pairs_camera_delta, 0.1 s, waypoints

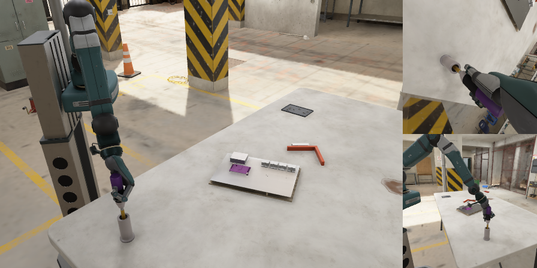R -262 204 981, -30 86 -42, 84 45 31, 0, tips 71 93 78, 22 44 83, 5 40 72. Base. Camera 815, -4 -88 -48

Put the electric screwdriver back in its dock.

position x=+1 y=+6 z=+5 rotation rx=-0.1 ry=+0.1 rz=+0.1 thumb thumb_x=-8 thumb_y=+3 thumb_z=+2 index index_x=+0 index_y=-1 index_z=-7 middle middle_x=+1 middle_y=+2 middle_z=-7 | base forward=+0 left=+0 turn_left=+0.0
